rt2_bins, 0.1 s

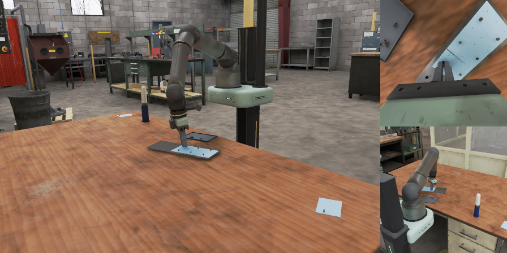R 574 289 786, -12 5 -99, 41 91 0, 5. Base. Camera 1322 1353 1209, -57 -78 -26, -80 60 -3

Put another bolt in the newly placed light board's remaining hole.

0 128 129 128 128 128 128 244 128 128 128
